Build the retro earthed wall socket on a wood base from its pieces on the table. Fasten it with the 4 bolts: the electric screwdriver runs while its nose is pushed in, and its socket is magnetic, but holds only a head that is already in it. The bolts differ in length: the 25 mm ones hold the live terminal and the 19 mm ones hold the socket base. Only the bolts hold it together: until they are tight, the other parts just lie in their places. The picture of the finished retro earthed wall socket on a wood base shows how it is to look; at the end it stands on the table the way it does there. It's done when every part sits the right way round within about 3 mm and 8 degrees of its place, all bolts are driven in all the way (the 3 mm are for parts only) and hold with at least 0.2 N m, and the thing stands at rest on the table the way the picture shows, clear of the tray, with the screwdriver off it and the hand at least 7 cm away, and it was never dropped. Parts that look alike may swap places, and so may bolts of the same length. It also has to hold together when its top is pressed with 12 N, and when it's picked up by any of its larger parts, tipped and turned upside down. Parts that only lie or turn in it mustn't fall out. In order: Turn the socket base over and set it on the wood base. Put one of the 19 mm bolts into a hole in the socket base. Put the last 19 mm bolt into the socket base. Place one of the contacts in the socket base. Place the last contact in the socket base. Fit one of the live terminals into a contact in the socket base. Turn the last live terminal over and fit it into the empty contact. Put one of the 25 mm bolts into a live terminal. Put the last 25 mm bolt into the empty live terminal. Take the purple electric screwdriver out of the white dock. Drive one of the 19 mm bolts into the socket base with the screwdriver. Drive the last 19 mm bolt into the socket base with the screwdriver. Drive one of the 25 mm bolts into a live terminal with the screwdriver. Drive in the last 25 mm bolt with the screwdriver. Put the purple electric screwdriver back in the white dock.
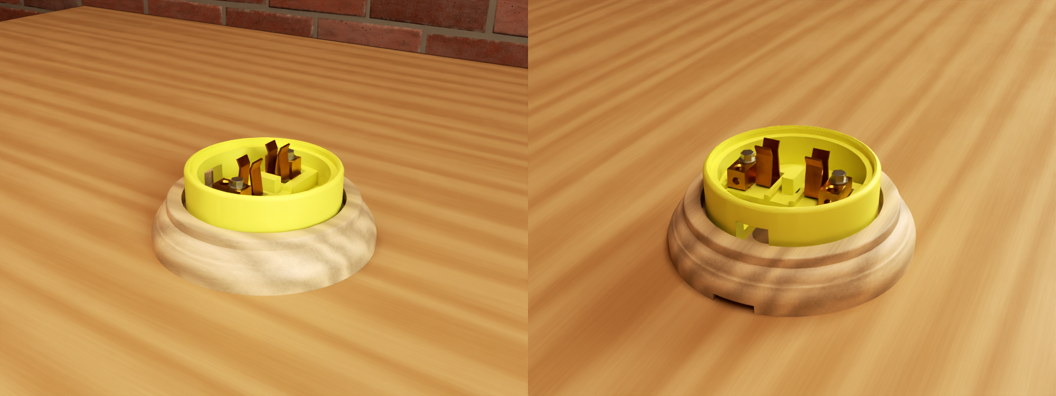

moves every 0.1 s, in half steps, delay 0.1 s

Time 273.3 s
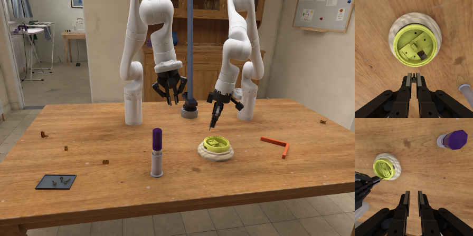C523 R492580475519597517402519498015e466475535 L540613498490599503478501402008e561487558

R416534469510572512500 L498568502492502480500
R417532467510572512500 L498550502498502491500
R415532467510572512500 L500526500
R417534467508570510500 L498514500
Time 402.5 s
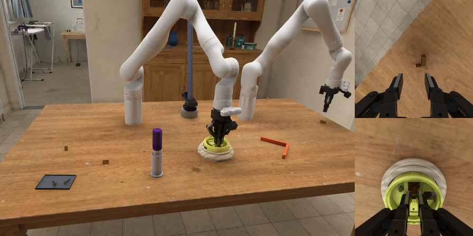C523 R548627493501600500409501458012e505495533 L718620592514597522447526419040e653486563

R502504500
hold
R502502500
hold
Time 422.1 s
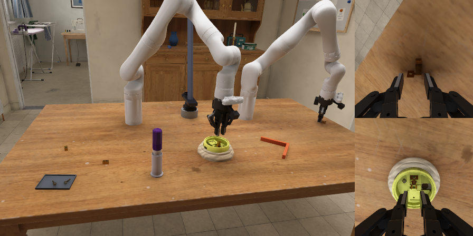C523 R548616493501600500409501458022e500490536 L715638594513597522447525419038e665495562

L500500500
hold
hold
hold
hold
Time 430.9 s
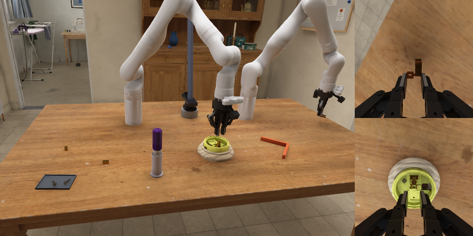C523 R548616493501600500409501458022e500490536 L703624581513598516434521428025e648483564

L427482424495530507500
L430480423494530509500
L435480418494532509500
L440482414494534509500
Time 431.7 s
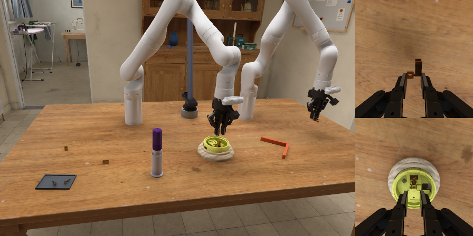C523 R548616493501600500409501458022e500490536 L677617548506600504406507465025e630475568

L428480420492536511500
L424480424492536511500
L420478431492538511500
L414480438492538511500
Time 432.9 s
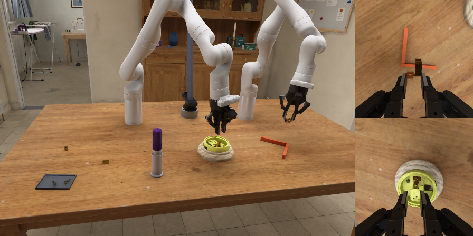C523 R547610487525595518413530460027e487488524 L620603511482598493413487547025e618472573

R495460466531500455500 L409484455494530509500
R495456464534500454500 L408486451494530509500
R495452462534500452500 L405486453494528509500
R495452462535500450500 L405484453495528507500
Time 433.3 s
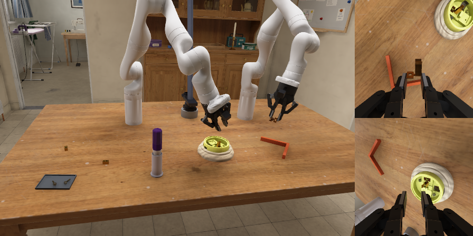C523 R546602481549580535426559469027e471493506 L603600502476597493424485563025e616473568

R495452462535500450500e431566409 L405484455495526507500
R493454464536500450500 L407484457496526507500
R502458472534500452500 L413486458496524507500
R519468485531500455500 L416486459495522507500
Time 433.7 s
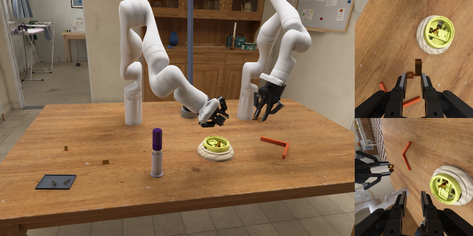C523 R545592474571549550451586486027e457507489 L583597493470595496438484577025e613475561

R539482508525498464500 L431490466495518507500
R552502525516500481500 L452492476497514505500
R551512533506500491500 L475494485
R539514528 L489498494500504502500
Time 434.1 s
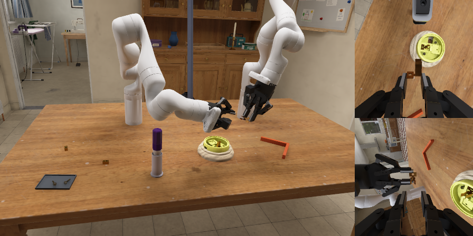C523 R555591477577530555466594496027e458516482 L573595488467594497446484583025e612478556

R520512514
hold
R504500503
L500500500
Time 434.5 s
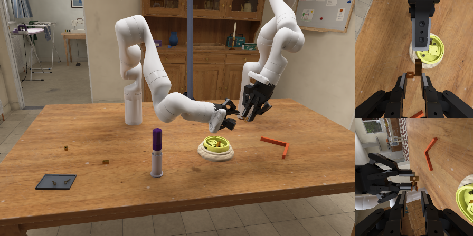C523 R557592479578530555466594496027e459517482 L572595487466594497447484583025e612478555

Le491498504
hold
hold
hold
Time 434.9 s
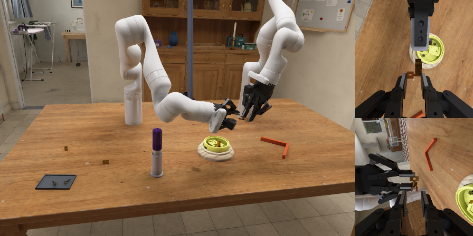C523 R557592479578530555466594496027e459517482 L572595487466594497447484583025e611478555

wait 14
R505502503
R514506511500500502500
R521508516
R523506517
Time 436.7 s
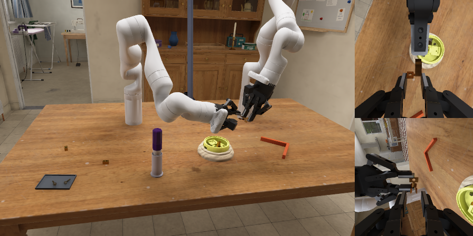C523 R560593481577531555465594496027e461517482 L572595487466594497447484583025e611478555

R518508512
R518508514
R512506511
R509504508
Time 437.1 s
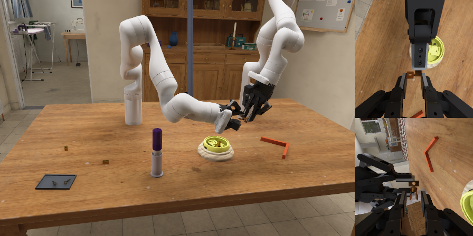C523 R564594484577531555465594496027e463517482 L572595487466594497447484583025e611478555

R505502503
R504500503
R502500500
R502500500
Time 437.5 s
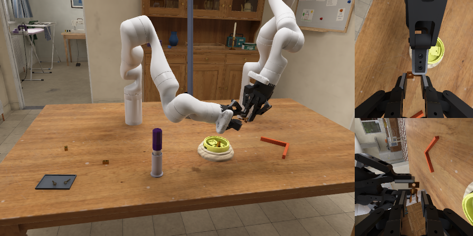C523 R564595484577531555465594496027e463517483 L572595487466594497447484583025e611478555

hold
hold
hold
hold
R500500500
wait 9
R500500500500500500473
hold
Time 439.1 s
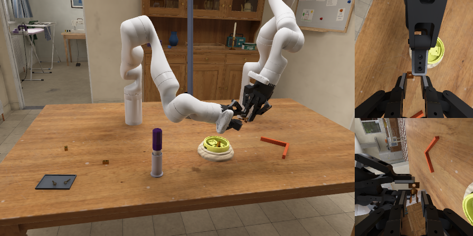C523 R565595484577531555465594496027e463517483 L572595487466594497447484583025e611478555

hold
hold
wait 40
L500500500500500500514
L500500500500500500511
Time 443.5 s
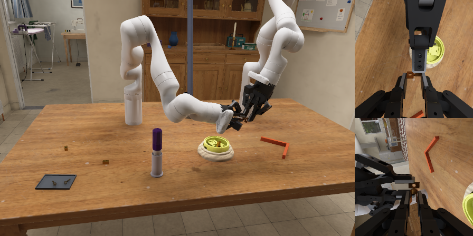C523 R565595484577531555465594496012e463517483 L572595487466594497447484583025e611478555

hold
hold
hold
L504488501
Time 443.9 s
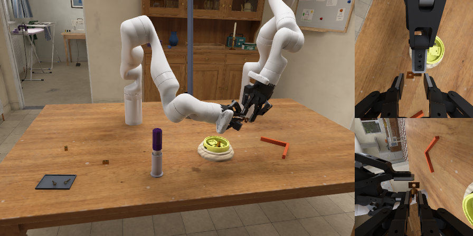C523 R565595484577531555465594496012e463517483 L572595487466594497447484583036e611478555

L510474502
R500502502494494499500 L522460502
R497504505484486499500 L532456504
R492508511470474496500 L552470504
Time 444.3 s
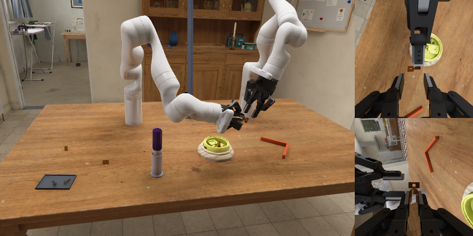C523 R564596485574535558467593487012e464517483 L578587488466594496447485583036e612476560

R485512511456462493500 L569498510
R481514515447452489500 L589522512
R481516515443448489500 L598526511
R482518517443444489500 L606526513
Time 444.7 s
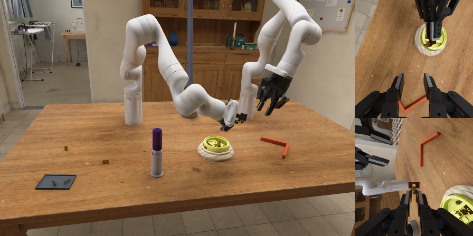C523 R561598488559550563483584449012e470515486 L594590490466594496447484583036e618476561

R480518516445442487500 L607522515
R480516518448438485500e539480530 L599522514
R480514516450438486500 L591522512
R482514517452436486500 L571520510
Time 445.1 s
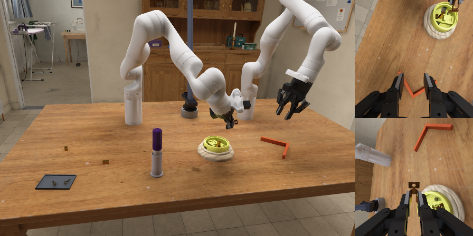C523 R556602491538569561520558421012e477511491 L614594493466594496447484583036e626477560

R481514513454434485500 L552514506
R483516515456432485500 L526508503
R483514515458432485500
R483516515460432486500 L500500500
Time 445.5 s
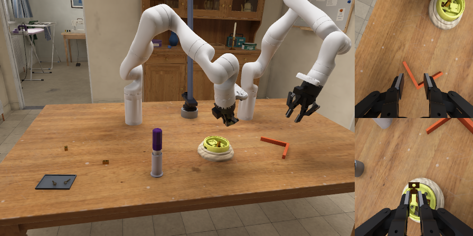C523 R553605494519584550564528428012e481506498 L622596494466594496447484583036e630479560

R481514513462432488500
R483514513462430488500
R484512511464428489500
R483512513465428491500
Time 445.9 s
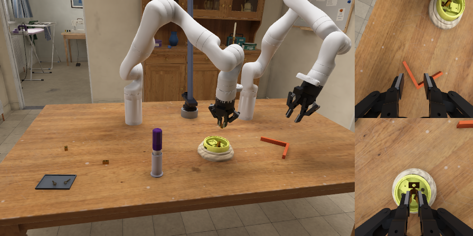C523 R549609496507595532594505465012e483499505 L622596494466594497447484583036e630479560

R483512513467428491500
R485512513467428493500
R484514511468428496500
R487524512472436496500
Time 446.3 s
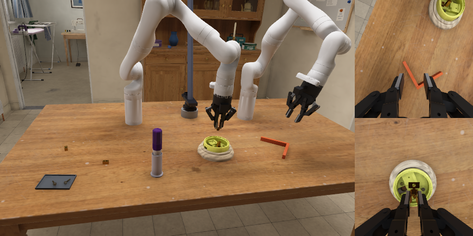C523 R546611499500599510598498518012e482492513 L622596494466594497447484583036e629479560

R488540508478450498500
R493546507488470498500e514500511
R497544504
R498530502
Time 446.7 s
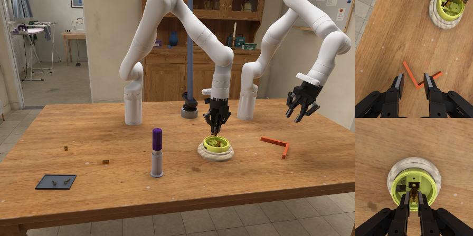C523 R544620500501600500591499542012e484492516 L622596494466594497447484583036e629479560

R498516500
R502504498498500500500
hold
R500502500
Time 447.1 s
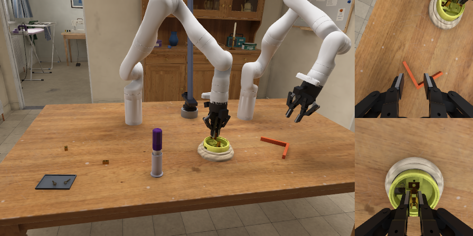C523 R544622500501600500591500542012e485493515 L622596494466594497447484583036e629479560

R498502500
hold
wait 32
R500504500
R500508498
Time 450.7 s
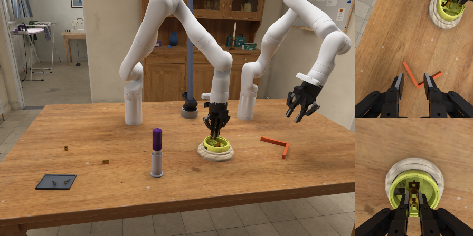C523 R544623500501600500591500542012e485493515 L622596494466594497447484583036e629479560

R498512500
R498512500
R500512500
R500512498
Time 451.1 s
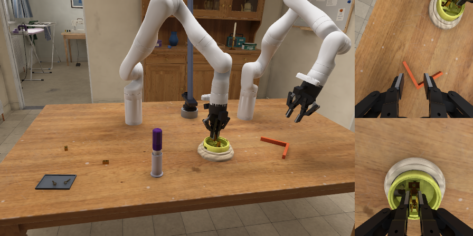C523 R544625500501600500591500542012e486494514 L622596494466594497447484583036e629479560

R500510500
R500508500
R500504500
hold
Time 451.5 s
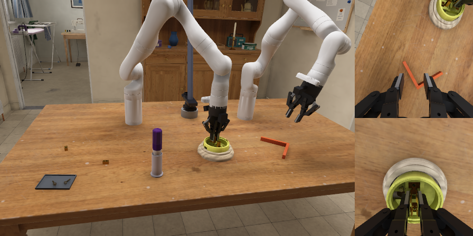C523 R544627500501600500591500542012e487495514 L622596494466594497447484583036e629479560

R500502500
R500502498
hold
R500504500
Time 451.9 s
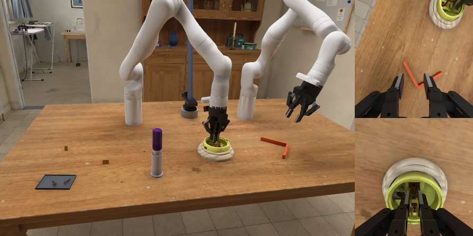C523 R544627500500600500591500542012e487495513 L622596494466594497447484583036e629479560

hold
hold
R502500500
R502502500
hold
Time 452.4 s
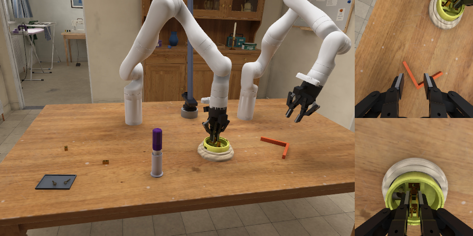C523 R544628500501600500591500542012e487495513 L622596494466594497447484583036e629479560

hold
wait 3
R500500500500500500514
R500500500500500500509
hold
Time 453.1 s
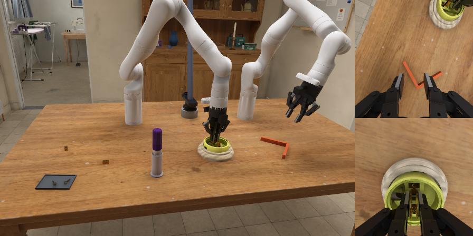C523 R544628500501600500591500542015e488495513 L622596494466594497447484583036e629479560

hold
hold
R500490500
R500478500
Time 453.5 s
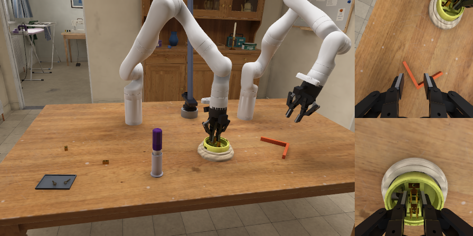C523 R544628500500600500591500542022e487495513 L622596494466594497447484583036e629479560

R500460498
R498450500
R500452500
R500466502
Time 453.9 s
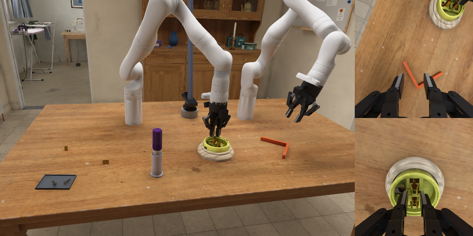C523 R544619500501600499591499542022e483491516 L622596494466594497447484583036e629479560

R498484500
R500492498
R500498500
hold
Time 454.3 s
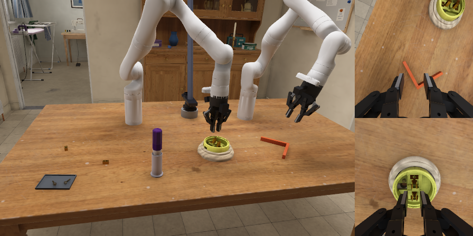C523 R544616500501600500591500542022e482490517 L622596494466594497447484583036e629479560

hold
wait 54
R496498499500504500500
R485492495500514500500
R467482489502528502504
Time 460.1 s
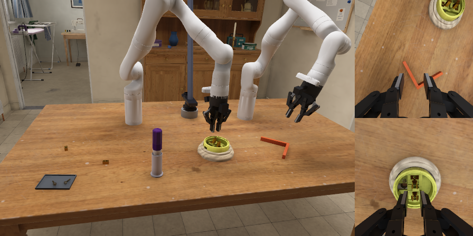C523 R543615499500600500593500538022e481489517 L622596494466594497447484583036e629479560

R442470482501548504500
R423460478501564504503
R413456475499574504500
R407460473501578504500
